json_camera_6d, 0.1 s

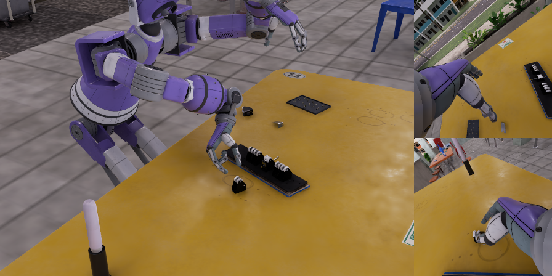R 72 84 1585, 49 83 -25, -87 45 -21, 17, tips 15 24 124, 15 70 126, 7 43 74, -10 40 66. L 245 -297 1709, 3 88 48, -84 -23 49, 96, tips 15 12 123, 21 -106 124, 4 -106 125, -13 -107 122. Base. Camera 905, -3 -88 -48
{"right": {"position": [0.072, 0.084, 1.585], "rotation": [0.061, -0.321, -0.945, -0.870, 0.447, -0.208], "gripper": 0.017, "thumb": [0.015, 0.024, 0.124], "index": [0.015, 0.070, 0.126], "middle": [0.007, 0.043, 0.074], "ring": [-0.010, 0.040, 0.066]}, "left": {"position": [0.245, -0.297, 1.709], "rotation": [-0.540, 0.416, -0.732, -0.841, -0.233, 0.488], "gripper": 0.096, "thumb": [0.015, 0.012, 0.123], "index": [0.021, -0.106, 0.124], "middle": [0.004, -0.106, 0.125], "ring": [-0.013, -0.107, 0.122]}, "base": [0.000, 0.000, 0.000]}

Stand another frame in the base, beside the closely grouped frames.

{"right": {"position": [0.074, 0.084, 1.580], "rotation": [-0.153, -0.235, -0.960, -0.908, 0.416, 0.043], "gripper": 0.017, "thumb": [0.015, 0.025, 0.124], "index": [0.015, 0.069, 0.126], "middle": [0.007, 0.043, 0.074], "ring": [-0.010, 0.040, 0.066]}, "left": {"position": [0.245, -0.296, 1.709], "rotation": [-0.540, 0.416, -0.732, -0.841, -0.234, 0.488], "gripper": 0.096, "thumb": [0.015, 0.012, 0.123], "index": [0.021, -0.106, 0.124], "middle": [0.004, -0.106, 0.125], "ring": [-0.013, -0.107, 0.122]}, "base": [0.000, 0.000, 0.000]}
